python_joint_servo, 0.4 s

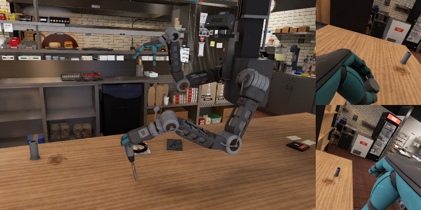R joints 71 -10 -25 93 4 -109 35, 596 12 517, 30 16 -94, 95 -3 30, 96, tips 15 -12 123, 21 106 124, 4 106 125, -13 107 122. L joints 21 15 18 94 31 -65 37, 661 393 182, 47 -58 -66, -78 -62 0, 27, tips 14 -25 124, 23 -66 126, 6 -67 126, -10 -43 56. Torso joints 326. Base. Camera 583 1361 623, -5 -96 -27, -100 4 3
right.servo_j([1.234, -0.172, -0.436, 1.631, 0.073, -1.902, 0.612])
right.gripper.move(0.096)
right.move_thumb(0.015, -0.012, 0.123)
right.move_index(0.021, 0.106, 0.124)
right.move_middle(0.004, 0.106, 0.125)
right.move_ring(-0.013, 0.107, 0.122)
left.servo_j([0.366, 0.262, 0.319, 1.641, 0.543, -1.136, 0.653])
left.gripper.move(0.027)
left.move_thumb(0.014, -0.025, 0.124)
left.move_index(0.023, -0.066, 0.126)
left.move_middle(0.006, -0.067, 0.126)
left.move_ring(-0.010, -0.043, 0.056)
torso.move(0.326)
base.move(0.000, 0.000, 0.000)

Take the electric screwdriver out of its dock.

right.servo_j([1.235, -0.172, -0.436, 1.630, 0.073, -1.901, 0.612])
left.servo_j([0.301, 0.229, 0.487, 1.643, 0.851, -1.048, 0.547])
left.gripper.move(0.012)
left.move_thumb(0.019, -0.062, 0.109)
left.move_index(0.021, -0.046, 0.119)
left.move_middle(0.005, -0.048, 0.117)
left.move_ring(-0.010, -0.042, 0.056)
